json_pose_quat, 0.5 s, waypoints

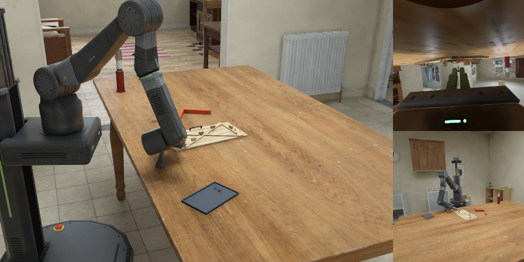R 472 -23 800, 30 89 -34, -95 32 0, 6. Base. Camera 490 -1420 1420, 3 92 -39, 100 -3 0
{"arm": {"position": [0.472, -0.023, 0.800], "rotation": [0.467, -0.479, 0.663, 0.336], "gripper": 0.006}, "base": [0.000, 0.000, 0.000]}

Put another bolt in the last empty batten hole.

{"arm": {"position": [0.469, -0.018, 0.790], "gripper": 0.000}}
